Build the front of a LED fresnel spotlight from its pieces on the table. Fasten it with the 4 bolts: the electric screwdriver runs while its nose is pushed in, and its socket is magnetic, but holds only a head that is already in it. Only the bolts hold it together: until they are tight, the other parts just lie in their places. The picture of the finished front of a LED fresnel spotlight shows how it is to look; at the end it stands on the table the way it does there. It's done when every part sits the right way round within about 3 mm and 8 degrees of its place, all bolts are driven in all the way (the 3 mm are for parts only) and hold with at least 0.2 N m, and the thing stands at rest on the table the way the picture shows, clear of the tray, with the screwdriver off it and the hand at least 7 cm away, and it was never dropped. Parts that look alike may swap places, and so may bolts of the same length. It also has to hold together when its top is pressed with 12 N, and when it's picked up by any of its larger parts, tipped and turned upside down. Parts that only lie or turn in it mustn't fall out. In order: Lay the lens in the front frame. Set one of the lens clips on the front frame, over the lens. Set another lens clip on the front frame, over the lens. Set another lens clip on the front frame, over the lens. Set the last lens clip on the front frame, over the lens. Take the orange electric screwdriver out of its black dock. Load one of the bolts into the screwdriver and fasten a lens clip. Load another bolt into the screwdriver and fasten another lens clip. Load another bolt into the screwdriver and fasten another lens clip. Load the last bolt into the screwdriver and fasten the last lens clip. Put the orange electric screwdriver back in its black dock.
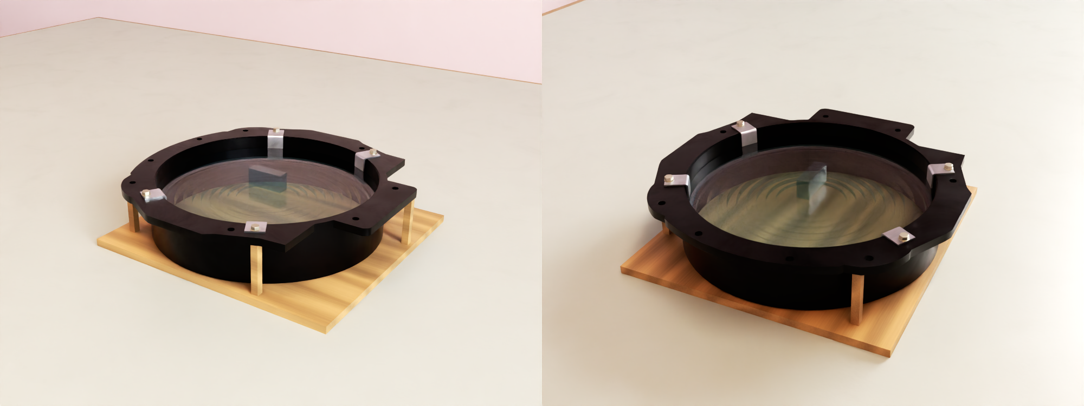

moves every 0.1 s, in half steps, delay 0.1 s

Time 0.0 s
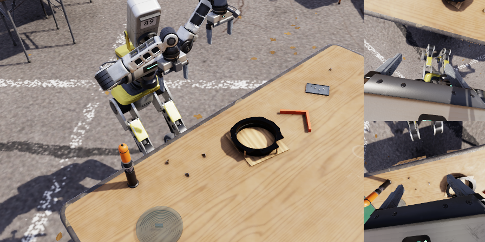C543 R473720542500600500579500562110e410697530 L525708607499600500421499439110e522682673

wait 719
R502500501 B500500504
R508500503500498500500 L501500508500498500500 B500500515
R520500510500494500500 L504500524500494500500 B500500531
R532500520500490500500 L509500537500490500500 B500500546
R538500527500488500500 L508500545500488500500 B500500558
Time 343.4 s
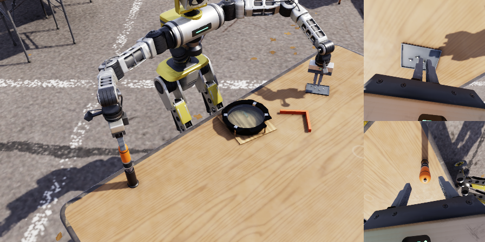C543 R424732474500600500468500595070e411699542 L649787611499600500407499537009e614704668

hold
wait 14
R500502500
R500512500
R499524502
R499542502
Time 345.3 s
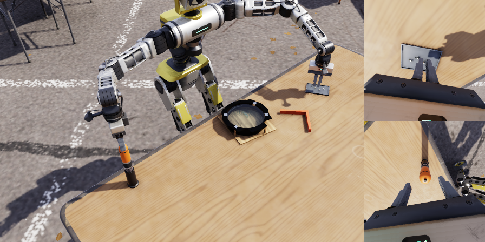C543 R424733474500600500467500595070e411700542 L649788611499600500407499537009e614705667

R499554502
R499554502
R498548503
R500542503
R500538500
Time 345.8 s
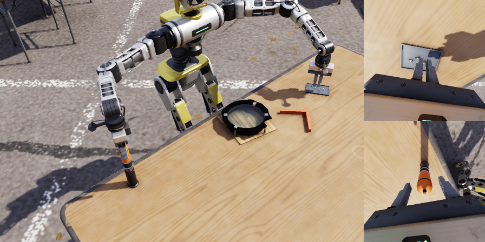C543 R423746475500600500467500595070e408703544 L649788611499600500407499537009e614705667

R500530500
R500520500
R502510501
hold
hold
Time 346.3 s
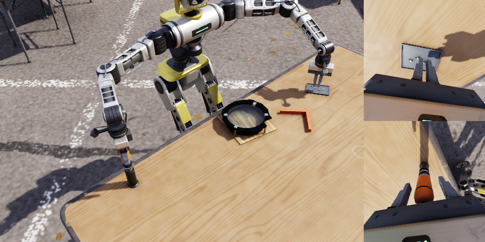C543 R423753475500600500468500595070e407705545 L649788611499600500407499537009e614705667

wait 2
R500500500500500500460
R500500500500500500460
R500500500500500500460
R499500502500500500490
R499500502500500500490
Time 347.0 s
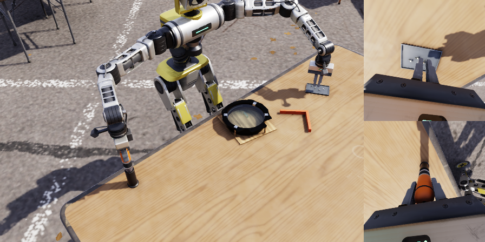C543 R424753475500600500468500595036e407705545 L649788611499600500407499537009e614705667

R500500500500500500490
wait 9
R500492500
R499480502
R499458502
R500438500
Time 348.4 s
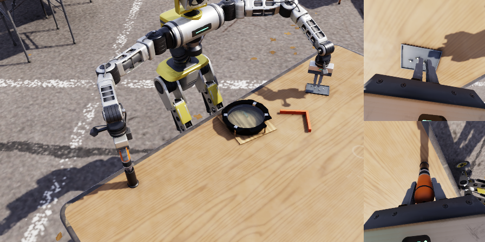C543 R423750475500600500468500595036e406705545 L649788611499600500407499537009e614705667

R501430498
R502428501
R500430503
R502434501
R500448500
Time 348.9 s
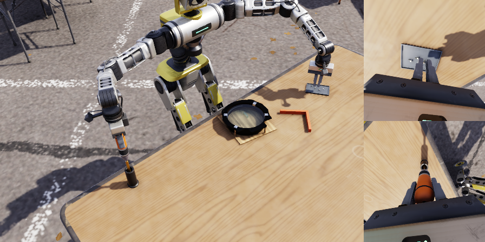C543 R423732475500600500468501595036e410701543 L649788611499600500407499537009e614705667

R501464498
R502482501
R502492501
hold
hold
hold
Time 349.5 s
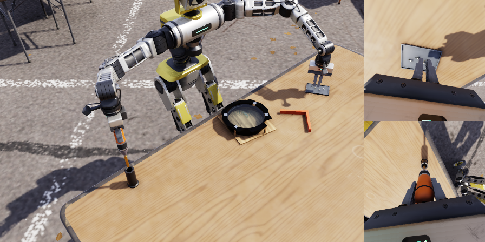C543 R423726475500600499468501595036e412698542 L649788611499600500407499537009e614705667

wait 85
L500506503
L499514504
L499522507501502498500
L499526507501504498500
L498524506
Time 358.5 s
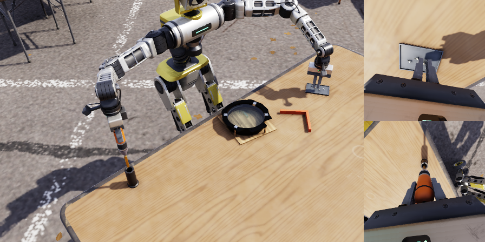C543 R423726475500600499468501595036e412698542 L649791612500600500407499538009e614706667

L499520502
L500514500
L500510500
L499506502
hold
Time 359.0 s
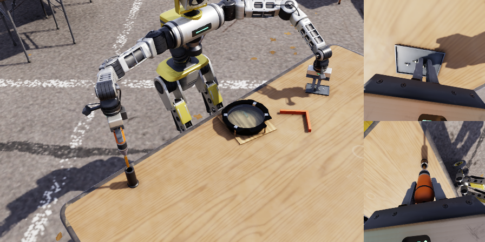C543 R423726475500600499468501595036e412698542 L648795612500600500408500538009e614708667

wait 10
L500502500
L500500500500500500496
hold
L500500500500500500497
hold
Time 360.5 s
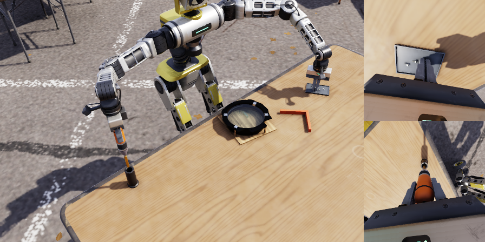C543 R423726475500600499468501595036e412698542 L648795612500600500408500538002e614708667

hold
L500500500500500500497
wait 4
L500496500
L500490500
L500480500
L502472501
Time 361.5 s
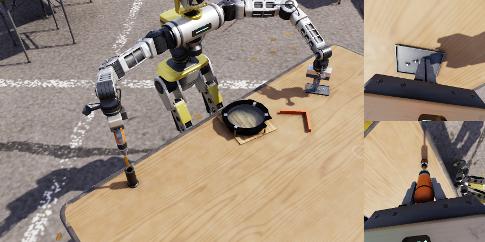C543 R423726475500600499468501595036e412698542 L648794612500600500408500538002e614707667

L502472501
L500480500
L500488500
hold
hold
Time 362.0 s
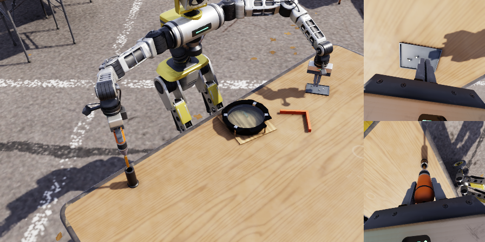C543 R423726475500600499468501595036e412698542 L648788612500600500408500538002e614705669

hold
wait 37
L500498500
R504492501500498500500 L498494499499502502500
R513486500500494500500 L499488494497504500500
R534480501500486500500e512486494 L498484486494510501500
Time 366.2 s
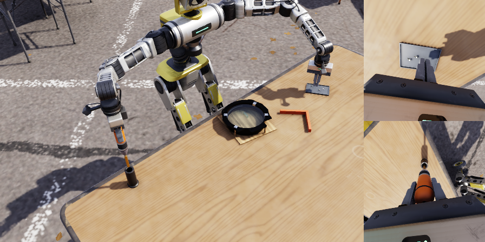C543 R424725475500600500466500594036e412698541 L648788612499600500408500539002e614705669

R557476501500478500500 L497480475492518501500
R577476502500472500500 L493482464489524501500
R587478502500466500500 L492486455484530501500
R592480506500464500500 L491488453482532501500
R593480511500464500500 L491488453483532499500
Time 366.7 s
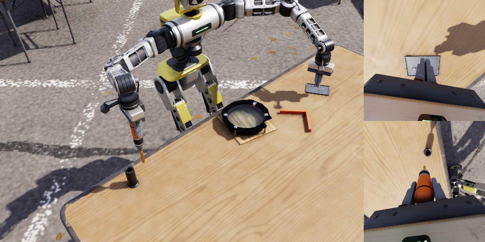C543 R442720475500600500444500583036e419695538 L647783603498599489418504557002e614704668

R593482514500464500500 L488488453483532499500
R592484516500464500500e536480490 L486486453484532498500
R591484520500462500500e535472494 L483486454482532496500
R591480523500462500500e536470495 L479488456481532495500
R592482526500464500500e538470497 L478488457482530494500
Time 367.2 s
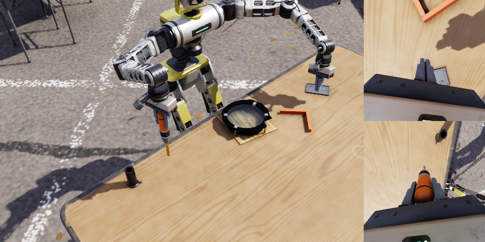C543 R465717479500600500421500562036e429690535 L643780591495597476437515576002e614705665

R589484529500464500500 L478486457482530494500
R585488534500464500500e538480500 L474488459482532494500
R586486536500464497500 L472488461482530494500
R582486541498464499500e538480500 L471490462482530491500
R580488544500464500500 L470488464480530490500
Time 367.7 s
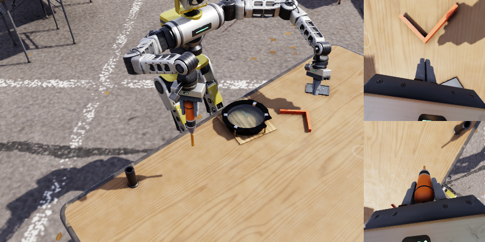C543 R491713489500600500404500528036e440684534 L636776579491592461465534587002e614707664

R580490547500464500500e540476504 L469490465480528490500
R579492551500464500500 L467490467480526490500
R577490555500464500500 L465492470481528488500
R574490558500464500500 L462492473481528488500
R572494561500464500500 L461490472480526487500
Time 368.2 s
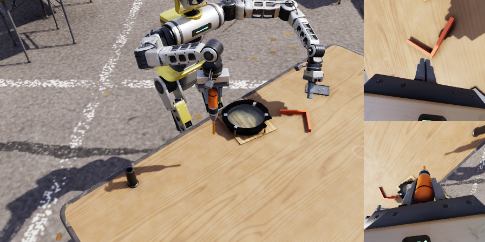C543 R511711501500600500400500497036e451679534 L628774570489585449491550586002e614709665

R569496564500464500500e542488508 L461492475481526485500
R565496566501464498500 L459494478481526485500
R562496571501464498500 L458494480479524484500
R559498574500464500500 L457494484478524483500
R558500575500464500500 L455494486479524481500e501500508
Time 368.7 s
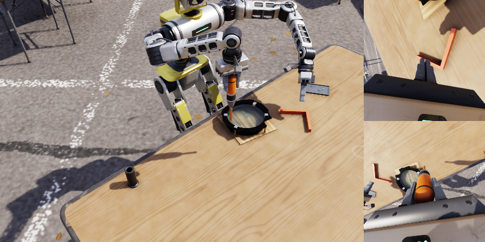C543 R531711521500600500408500460036e462677536 L615772563486575436521565572002e614711667

R555502579500464500500 L454496487479524481500
R550502579500464500500 L453496489479524481500
R546502581500464500500 L453498492479522481500
R542502583500464500500e538490517 L452496493480520480500
R536504584500464500500 L454498494479520478500
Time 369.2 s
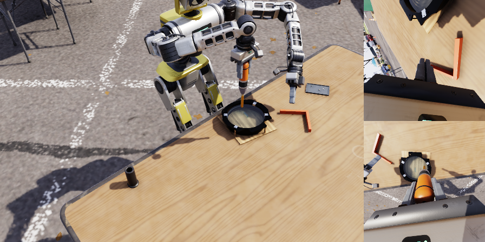C543 R545712542500600500427500432036e474676539 L603771560484565425548571551002e614712669

R533504584500464500500 L452498496479520478500
R530506582500466500500 L453500499479520478500
R525504575500470500500 L452498500479520478500
R519502558501476498500 L450498502478518476500
R513500538501484498500 L450500502478516476500
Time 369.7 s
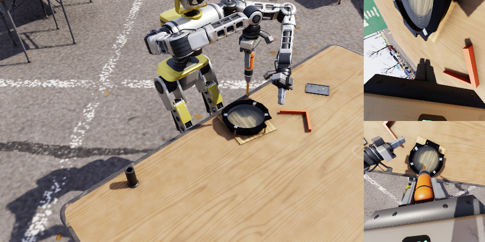C543 R553714564500600499452499412036e485675544 L590771559481553417570567526002e614715671

R508500516 L453500502478514476500
L455498503477514474500
L455498503477514474500
L454500504477514474500
L454500507477512474500e467568523
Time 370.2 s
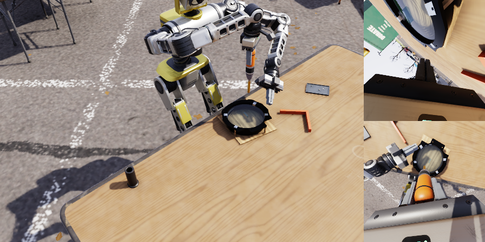C543 R555714567500600500456500410036e487675546 L577770560480539410586551503002e610732676

L454500510477510474500
L456500511478510473500
L456500511477510472500
L455502513477508472500
L456502514478506473500
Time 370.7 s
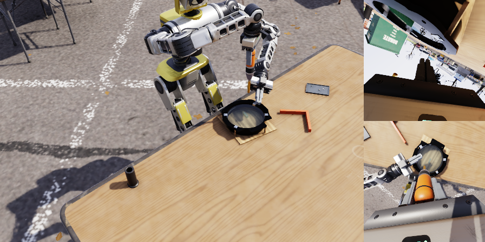C543 R555715567500600500456500410036e487675546 L565771563479524405595526486002e599749683

L459502514478506473500
L461502510478504476500
L471500508484502482500
L481500505491502488500
hold
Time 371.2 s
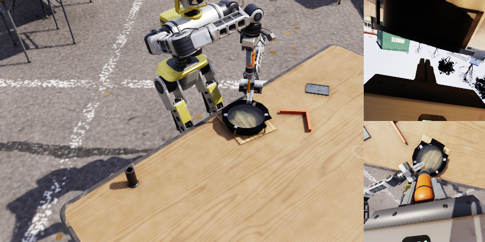C543 R555714567500600500456500410036e487675546 L555771566479512403598502480002e583764689

L497500500498500499500
hold
hold
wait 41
R500502500
R500512500
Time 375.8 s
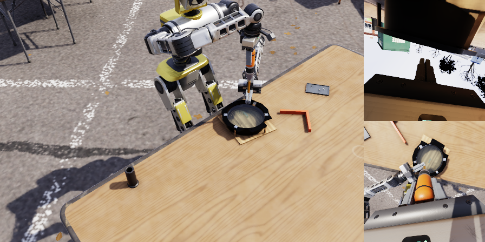C543 R555714567500600500456500410036e487675546 L555771566479511403598501479002e582765690

R501522498
R500528497
R501528498
R500522500
R500514500
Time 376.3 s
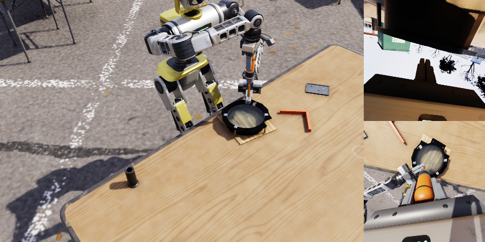C543 R555721566501600500456500410036e487678544 L555771566479511403598501479002e582765690

R500508500
hold
hold
hold
R498498499
hold
